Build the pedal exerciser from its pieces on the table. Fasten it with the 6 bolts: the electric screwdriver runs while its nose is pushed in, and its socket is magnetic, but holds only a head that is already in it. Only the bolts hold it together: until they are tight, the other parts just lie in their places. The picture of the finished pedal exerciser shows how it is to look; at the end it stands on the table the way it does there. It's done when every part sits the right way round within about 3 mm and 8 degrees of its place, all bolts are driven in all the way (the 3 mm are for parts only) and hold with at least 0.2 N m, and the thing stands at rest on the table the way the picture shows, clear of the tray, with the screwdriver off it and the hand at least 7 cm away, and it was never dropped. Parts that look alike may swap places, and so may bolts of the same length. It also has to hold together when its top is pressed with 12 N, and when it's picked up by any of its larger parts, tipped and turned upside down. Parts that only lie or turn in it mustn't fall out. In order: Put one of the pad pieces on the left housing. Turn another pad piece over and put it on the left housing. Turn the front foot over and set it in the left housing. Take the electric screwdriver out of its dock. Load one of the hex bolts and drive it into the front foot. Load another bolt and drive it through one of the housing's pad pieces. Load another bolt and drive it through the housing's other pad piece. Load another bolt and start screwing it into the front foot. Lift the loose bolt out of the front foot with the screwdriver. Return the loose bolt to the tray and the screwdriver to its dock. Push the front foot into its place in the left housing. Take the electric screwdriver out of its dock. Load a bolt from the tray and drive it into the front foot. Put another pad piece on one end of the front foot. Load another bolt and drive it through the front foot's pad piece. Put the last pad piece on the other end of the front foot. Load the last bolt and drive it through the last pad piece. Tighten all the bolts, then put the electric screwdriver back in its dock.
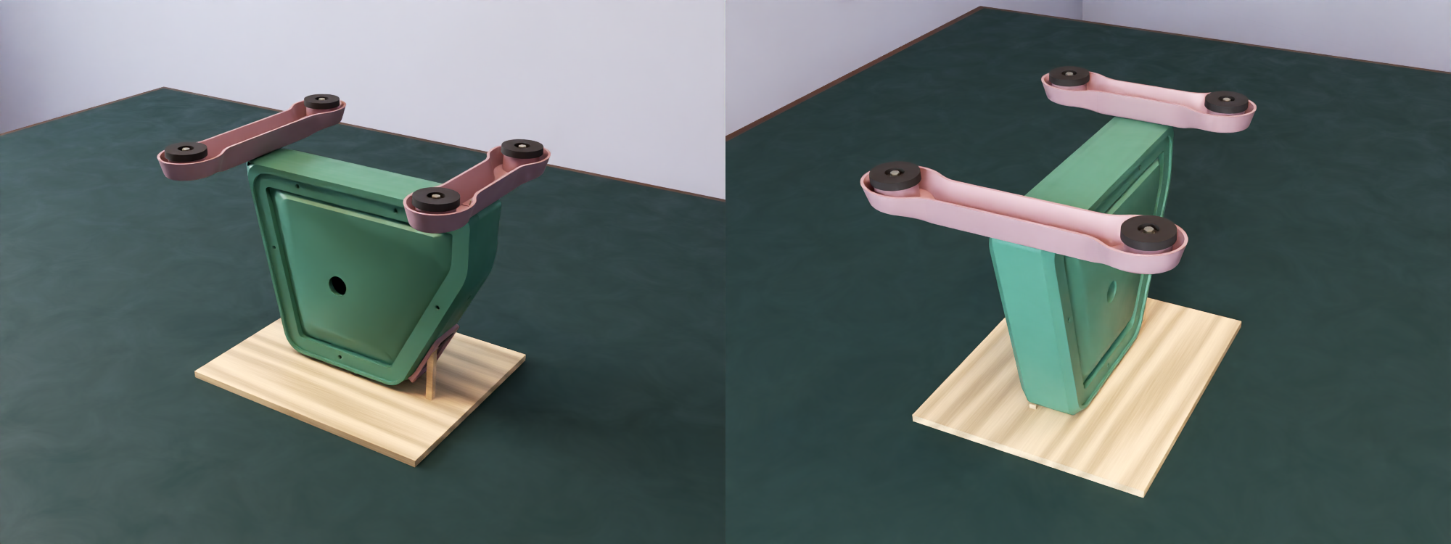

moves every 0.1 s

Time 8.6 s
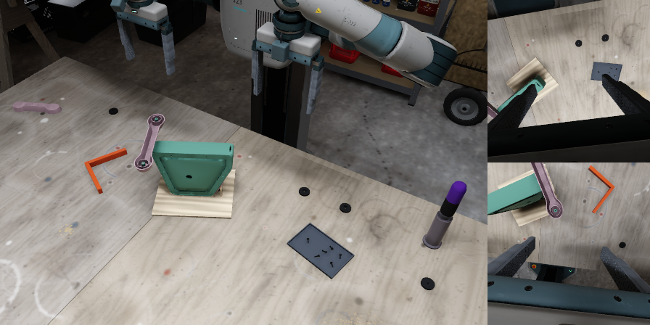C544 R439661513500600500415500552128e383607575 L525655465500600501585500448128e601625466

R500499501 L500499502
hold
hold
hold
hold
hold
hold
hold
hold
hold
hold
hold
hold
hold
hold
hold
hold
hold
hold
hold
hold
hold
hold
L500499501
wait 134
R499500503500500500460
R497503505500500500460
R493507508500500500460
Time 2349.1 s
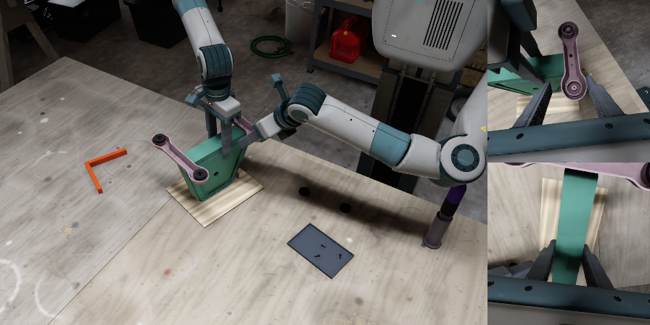C544 R486704478500600500434500575047e466616559 L507696480458578547574500567068e616664425

hold
hold
hold
hold
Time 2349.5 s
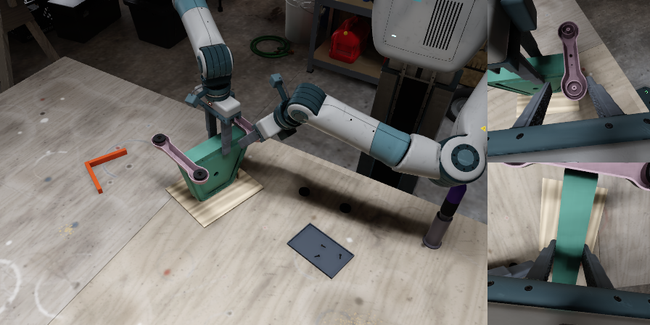C544 R486704478500600500434500575047e466616559 L507696480458578547574500567068e616664425

hold
hold
hold
hold
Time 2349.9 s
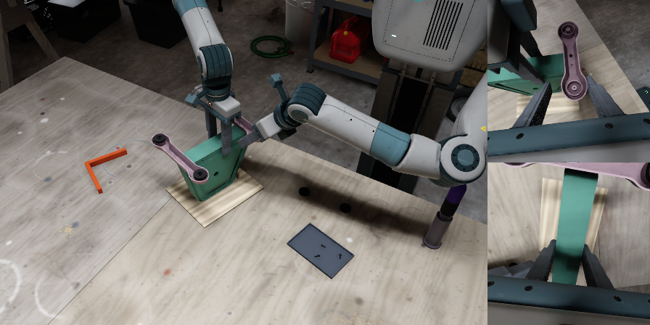C544 R486704478500600500433500575047e466616559 L507696480458578547574500567068e616664425

hold
hold
hold
hold
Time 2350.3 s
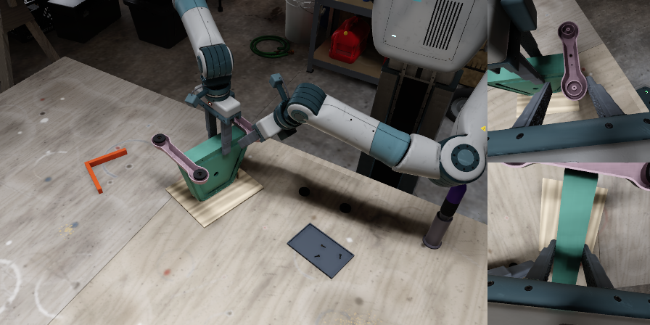C544 R486704478500600500433500575047e466616559 L507696480458578547574500567068e616664425

hold
hold
hold
hold
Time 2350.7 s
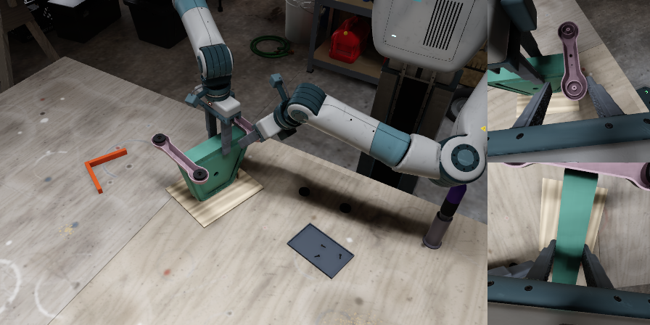C544 R486704478500600500434500575047e466616559 L507696480458578547574500567068e616664425

hold
hold
hold
hold
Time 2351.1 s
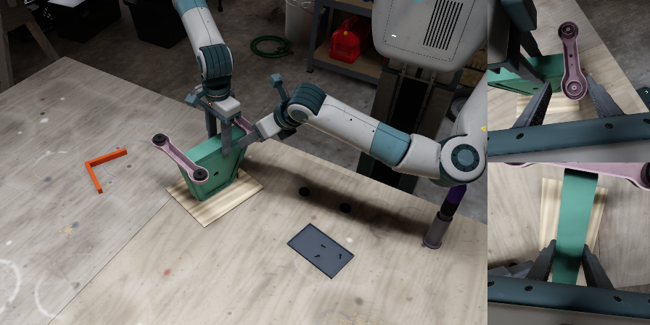C544 R486704479500600500434500575047e466616559 L507696480458578547574500567068e616664425

hold
hold
hold
hold
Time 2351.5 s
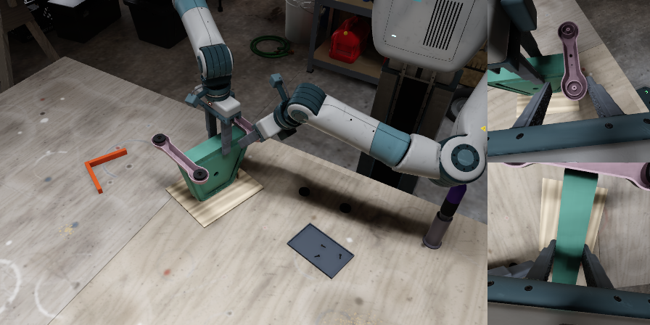C544 R486704478500600500434500575047e466616559 L507696480458578547574500567068e616664425

hold
hold
hold
hold
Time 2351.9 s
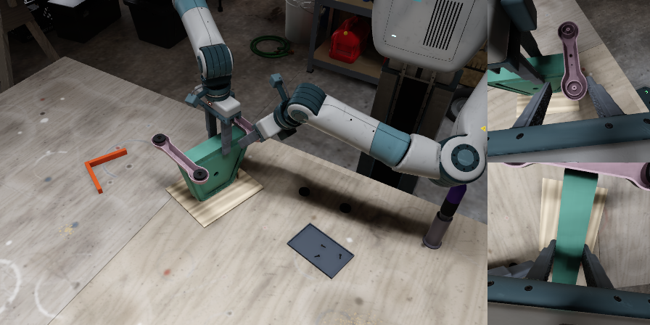C544 R486704478500600500434500575047e466616559 L507696480458578547574500567068e616664425

hold
hold
hold
hold
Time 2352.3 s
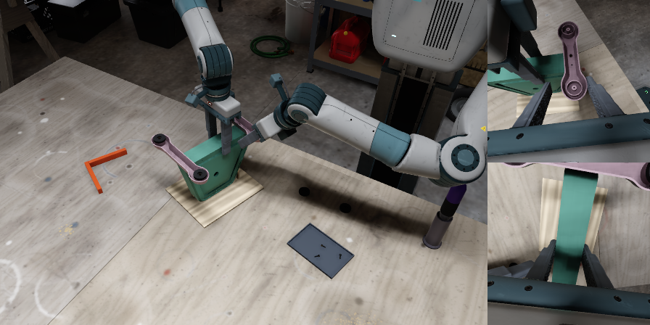C544 R486704478500600500433500575047e466616559 L507696480458578547574500567068e616664425

hold
hold
L502499501
L503500502
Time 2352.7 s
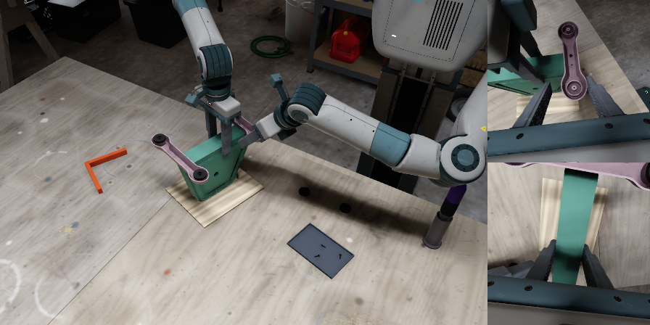C544 R486704478500600500434500575047e466616559 L507696480458578547574500567068e616664425

L505500504
L507499506
L509499507
L509499507
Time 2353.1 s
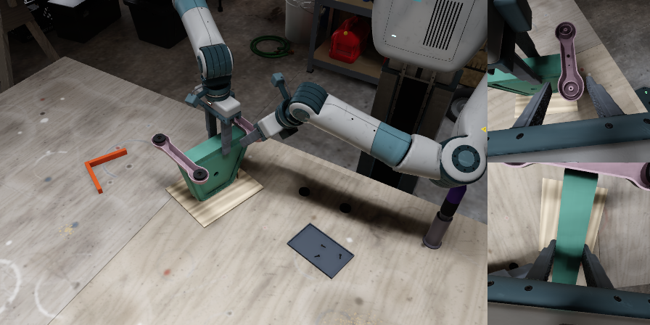C544 R486704478500600500434500575047e466616559 L509696481458578547574500567068e616664425

L509499507
L508499506
hold
L504499503
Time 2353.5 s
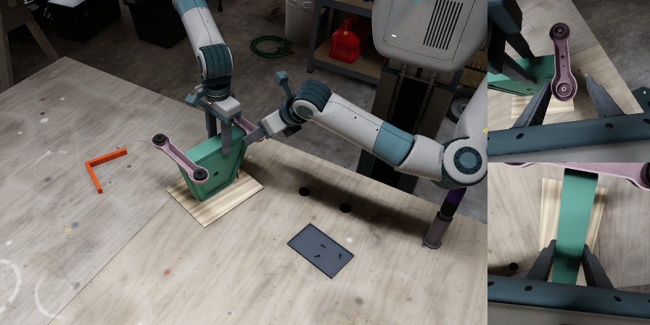C544 R486704478500600500433500575047e466616559 L511696483458578547574500567068e618665425

hold
hold
hold
hold
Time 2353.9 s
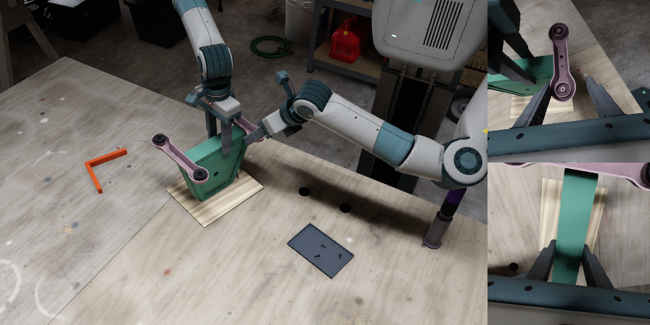C544 R486704478500600500433500575047e466616559 L511696483458578547574500567068e618665425

hold
L502499500
hold
hold
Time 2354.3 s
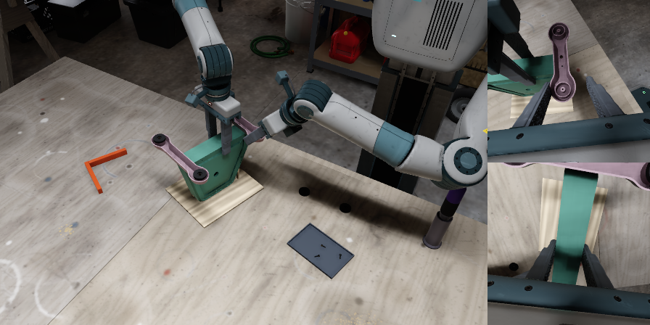C544 R486704478500600500434500575047e466616559 L511696483458578547574500567068e618665425

hold
hold
hold
hold
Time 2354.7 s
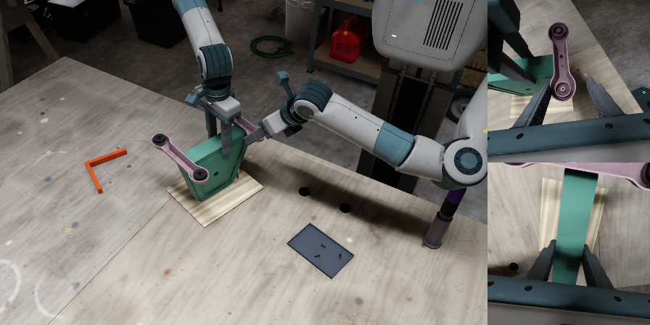C544 R486704478500600500433500575047e466616559 L511696483458578547574500567068e618665425

hold
hold
hold
hold
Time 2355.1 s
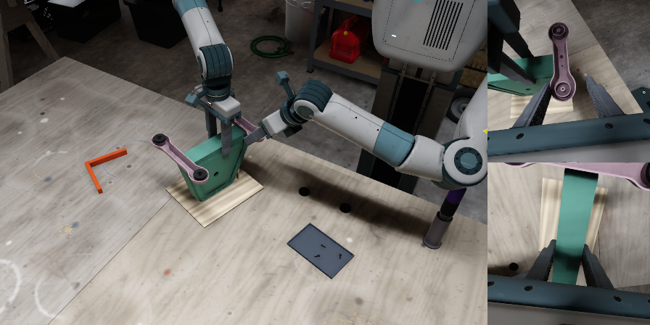C544 R486704478500600500434500575047e466616559 L511696483458578547574500567068e618665425

hold
hold
hold
hold
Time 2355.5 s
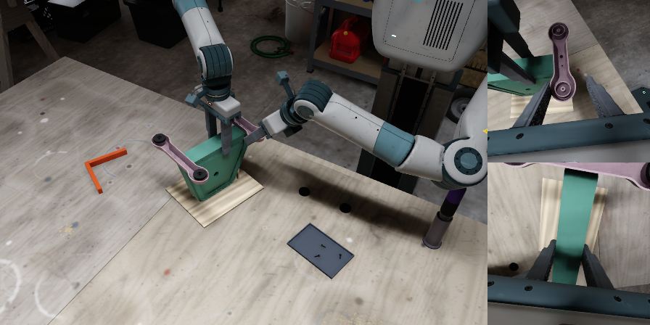C544 R486704478500600500433500575047e466616559 L511696483458578547574500567068e618665425

hold
hold
hold
L502499501
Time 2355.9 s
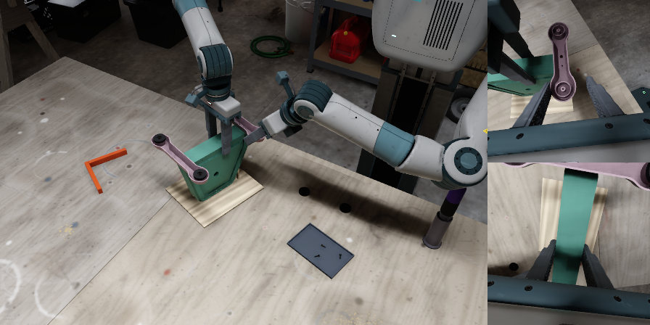C544 R486704478500600500434500575047e466616559 L511696483458578547574500567068e618665425

hold
hold
hold
hold
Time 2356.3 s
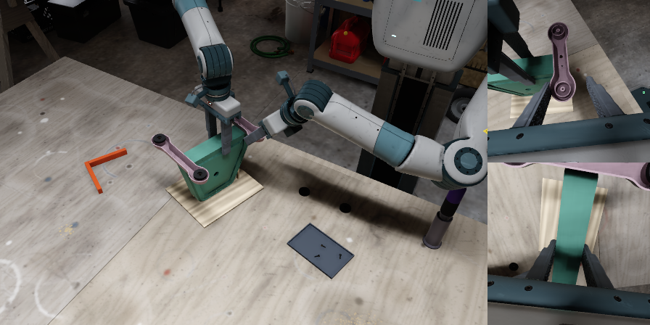C544 R486704478500600500433500575047e466616559 L511696483458578547574500567068e618665425

hold
hold
hold
hold
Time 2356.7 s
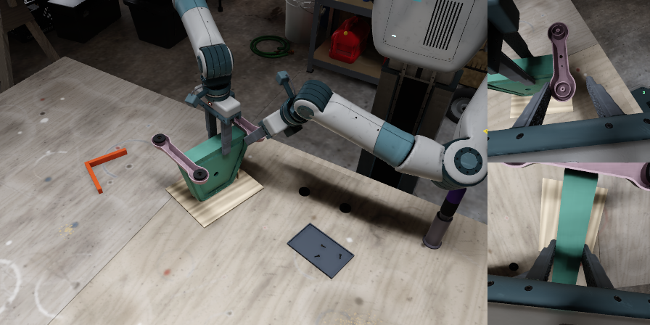C544 R486704478500600500434500575047e466616559 L511696483458578547574500567068e618665425

hold
hold
hold
hold
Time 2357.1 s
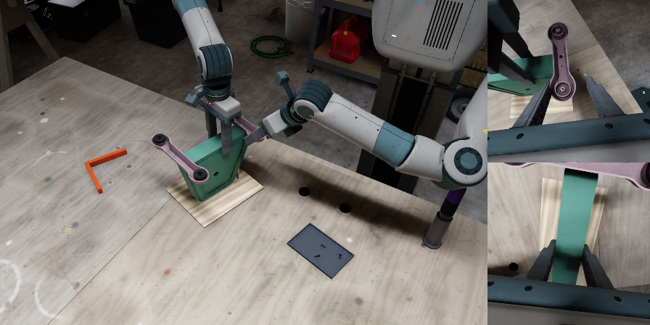C544 R486704478500600500433500575047e466616559 L511696483458578547574500567068e618665425

hold
hold
hold
hold
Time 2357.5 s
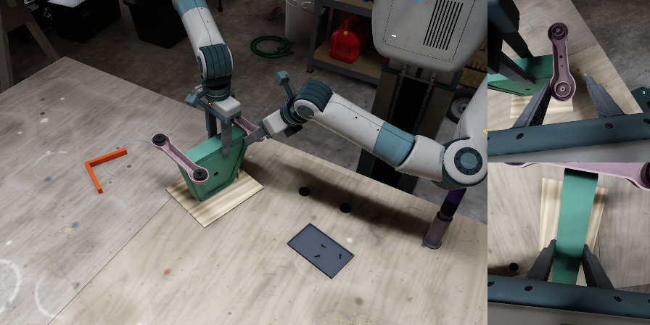C544 R486704478500600500433500575047e466616559 L511696483458578547574500567068e618665425

hold
hold
hold
hold
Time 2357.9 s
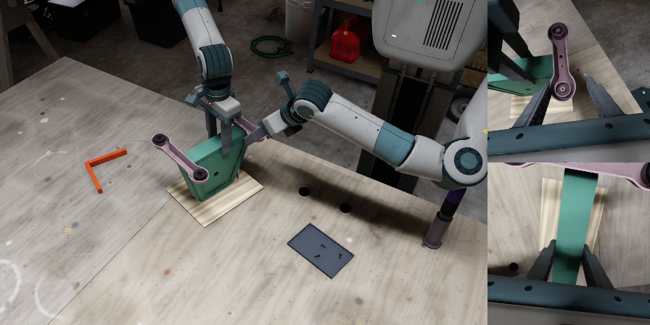C544 R486704478500600500434500575047e466616559 L511696483458578547574500567068e618665425

hold
hold
L502498501
hold
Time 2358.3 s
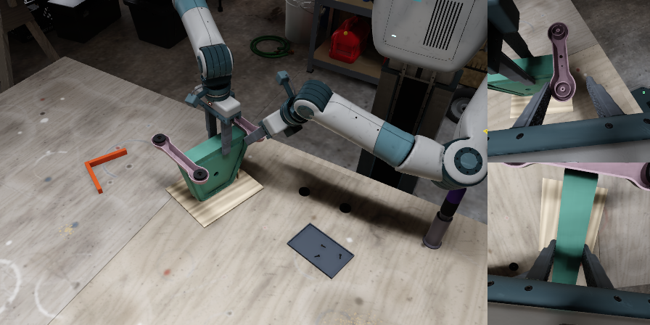C544 R486704478500600500433500575047e466616559 L511696483458578547574500567068e618665425

hold
L502499500
hold
hold
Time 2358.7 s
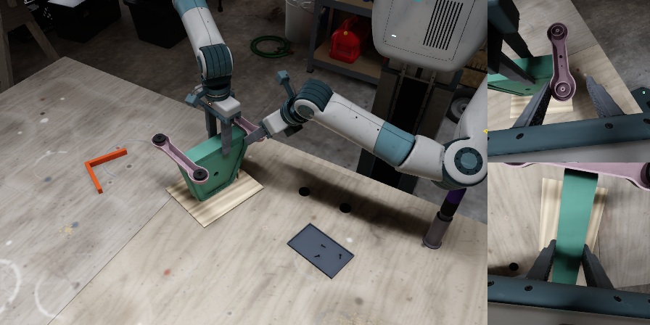C544 R486704478500600500434500575047e466616559 L512696483458578547574500567068e618665425

hold
hold
hold
hold
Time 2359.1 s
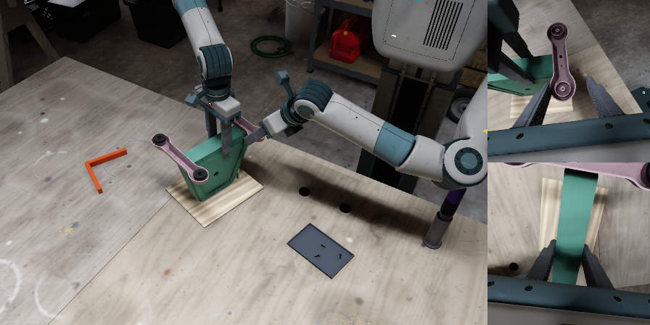C544 R486704478500600500434500575047e466616559 L512696483458578547574500567068e618665425

hold
hold
hold
hold
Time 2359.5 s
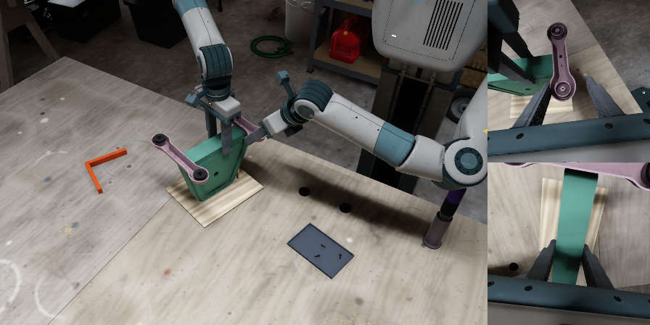C544 R486704478500600500433500575047e466616559 L512696483458578547574500567068e618665425

hold
hold
hold
hold
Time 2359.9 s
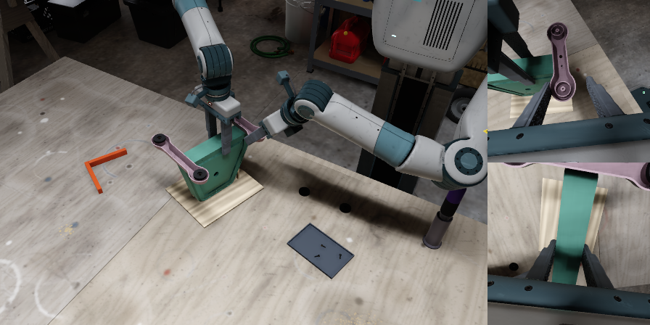C544 R486704478500600500433500575047e466616559 L512696483458578547574500567068e618665425

hold
hold
hold
hold
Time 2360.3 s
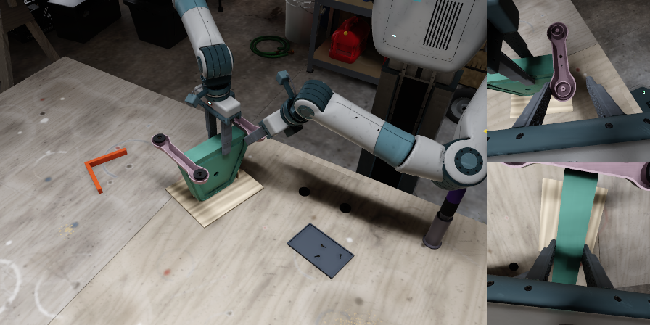C544 R486704479500600500434500575047e466616559 L512696483458578547574500567068e618665425

hold
hold
hold
hold
